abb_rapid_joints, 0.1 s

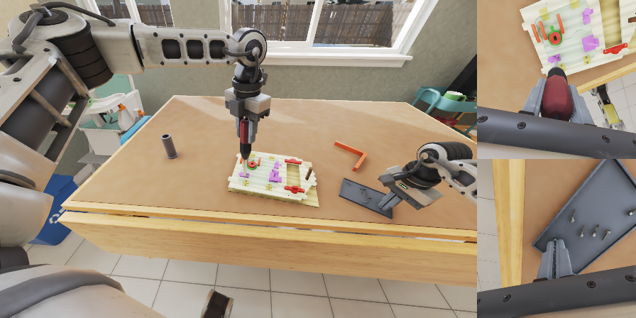R joints 60 42 -59 70 -114 91 -106, 532 -315 15, 0 0 -100, 79 62 0, 2. L joints 110 31 -104 87 -73 87 29, 489 137 202, 1 -1 -100, -42 -91 0, 34. Torso joints 338. Base. Head 20 42. Camera 118 28 458, 70 25 -67, 34 -94 0
T_ROB_R: MoveAbsJ [60.0,41.6,-58.9,70.1,-114.0,91.4,-106.0], vmax, fine, tool0;
T_ROB_R: g_MoveTo 1.8;
T_ROB_L: MoveAbsJ [110.2,31.0,-104.5,87.2,-72.9,86.7,28.7], vmax, fine, tool0;
T_ROB_L: g_MoveTo 34.2;
Set_torso [337.9];
Set_base [0.0,0.0,0.0];
Set_head [19.6,42.0];

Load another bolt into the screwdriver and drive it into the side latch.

T_ROB_R: MoveAbsJ [59.9,41.5,-59.0,69.9,-114.0,91.4,-106.2], vmax, fine, tool0;
T_ROB_R: g_MoveTo 0.2;
T_ROB_L: MoveAbsJ [109.8,31.0,-104.6,87.1,-72.9,86.5,28.5], vmax, fine, tool0;
T_ROB_L: g_MoveTo 0.4;
Set_base [0.0,0.1,0.0];
